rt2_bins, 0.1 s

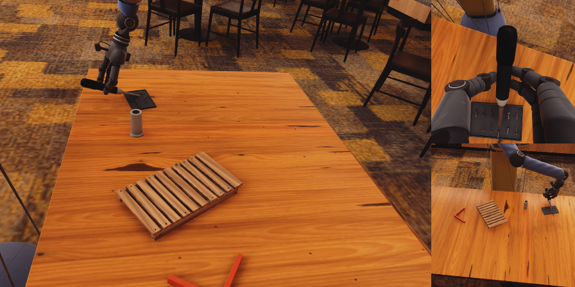R 566 253 68, -39 -3 -92, 8 99 -7, 22, tips 0 -22 175, 15 23 177, -15 22 177. Base. Camera 274 -962 708, 46 67 -58, 86 -50 10

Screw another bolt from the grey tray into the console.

0 127 129 128 127 128 127 243 128 128 128 128 128 128 128 128 128 128 128 128
